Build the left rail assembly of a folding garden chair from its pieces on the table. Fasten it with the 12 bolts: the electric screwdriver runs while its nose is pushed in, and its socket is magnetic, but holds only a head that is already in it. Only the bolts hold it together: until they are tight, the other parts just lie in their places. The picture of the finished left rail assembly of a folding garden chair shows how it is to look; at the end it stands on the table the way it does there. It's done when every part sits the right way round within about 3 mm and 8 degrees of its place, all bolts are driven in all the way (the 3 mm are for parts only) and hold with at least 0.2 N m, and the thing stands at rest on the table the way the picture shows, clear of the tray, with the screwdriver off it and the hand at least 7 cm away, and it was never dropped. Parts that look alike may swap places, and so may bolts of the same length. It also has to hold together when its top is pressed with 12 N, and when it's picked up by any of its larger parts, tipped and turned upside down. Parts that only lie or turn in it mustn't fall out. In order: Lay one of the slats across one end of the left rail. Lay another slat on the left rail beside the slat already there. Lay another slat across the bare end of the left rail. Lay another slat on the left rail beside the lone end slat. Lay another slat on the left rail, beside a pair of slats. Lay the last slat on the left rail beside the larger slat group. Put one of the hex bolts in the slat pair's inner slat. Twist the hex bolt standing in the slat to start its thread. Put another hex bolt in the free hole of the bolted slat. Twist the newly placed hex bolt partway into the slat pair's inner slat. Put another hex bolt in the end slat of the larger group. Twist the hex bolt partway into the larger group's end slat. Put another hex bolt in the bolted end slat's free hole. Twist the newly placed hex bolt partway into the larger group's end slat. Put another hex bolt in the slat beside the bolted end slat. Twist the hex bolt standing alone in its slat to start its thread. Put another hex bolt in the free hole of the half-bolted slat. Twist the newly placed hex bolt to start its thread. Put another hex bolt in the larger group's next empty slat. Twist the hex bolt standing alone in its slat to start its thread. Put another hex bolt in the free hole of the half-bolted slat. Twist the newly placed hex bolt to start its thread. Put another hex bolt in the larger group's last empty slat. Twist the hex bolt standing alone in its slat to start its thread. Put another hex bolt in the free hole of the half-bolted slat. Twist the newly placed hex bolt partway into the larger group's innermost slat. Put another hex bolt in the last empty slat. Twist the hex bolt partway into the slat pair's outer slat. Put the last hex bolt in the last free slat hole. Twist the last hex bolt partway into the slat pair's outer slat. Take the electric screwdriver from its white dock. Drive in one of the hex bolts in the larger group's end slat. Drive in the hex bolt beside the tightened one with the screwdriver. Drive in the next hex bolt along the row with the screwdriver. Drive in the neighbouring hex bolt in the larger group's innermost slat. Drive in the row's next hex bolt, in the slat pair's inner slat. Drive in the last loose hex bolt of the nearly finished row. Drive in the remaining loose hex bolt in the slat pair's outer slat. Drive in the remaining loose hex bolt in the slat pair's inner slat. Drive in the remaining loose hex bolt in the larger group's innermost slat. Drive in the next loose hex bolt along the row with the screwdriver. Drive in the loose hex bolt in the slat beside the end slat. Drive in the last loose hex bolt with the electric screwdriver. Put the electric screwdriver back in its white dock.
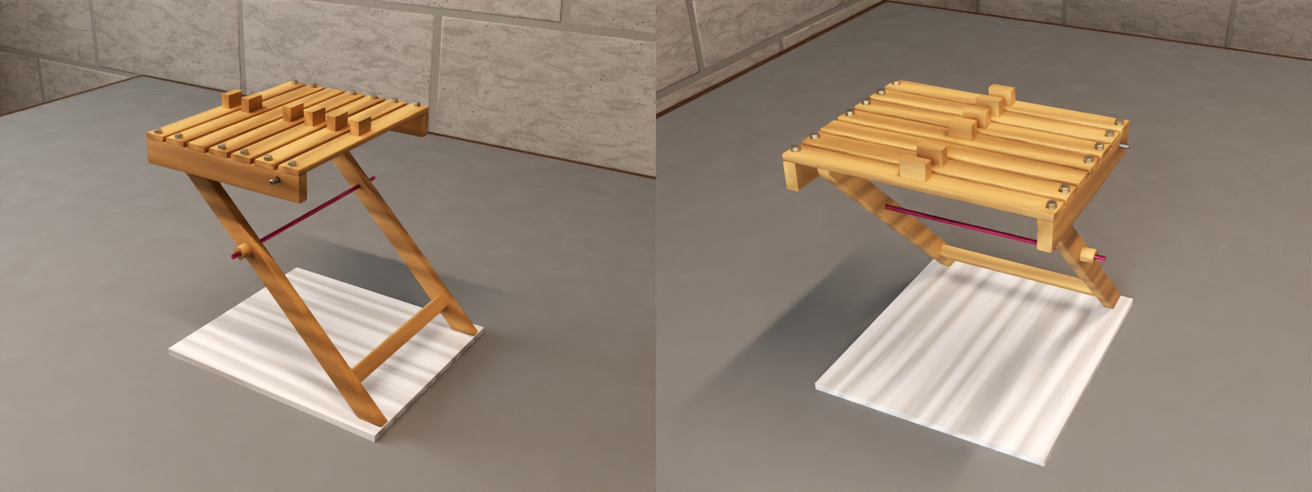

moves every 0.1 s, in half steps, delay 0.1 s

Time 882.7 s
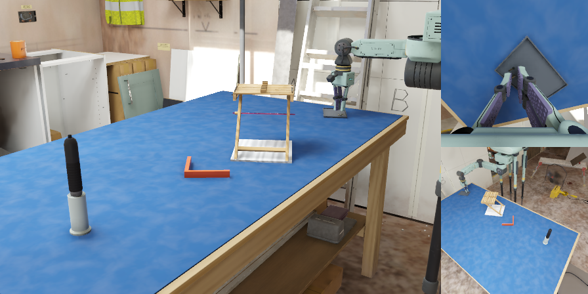C518 R626622749500600500453500588012e701559699

R522500504500558500500
R518500504500550500500
R514500502500538500500
R508500502500524500500
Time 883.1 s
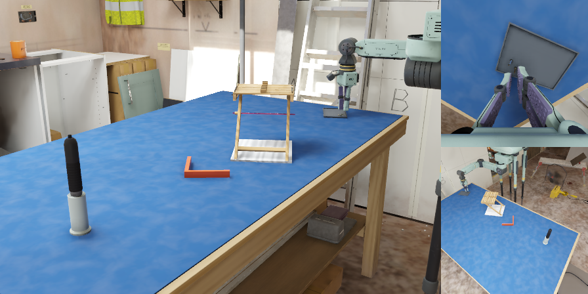C518 R630622750500600500485500599012e703560698

R504500500500512500500
hold
hold
hold
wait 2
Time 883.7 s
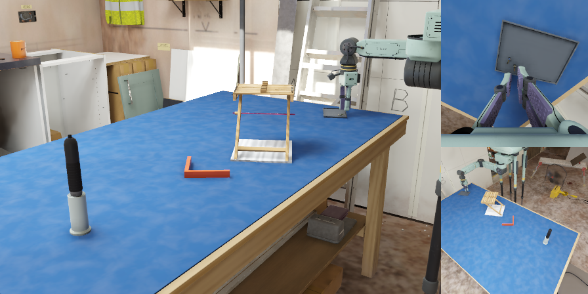C518 R631622750500600500493500600012e704560697

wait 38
R500500500500506500500
R498500500500514500500
R498500500500528500500
R496500498500540500500
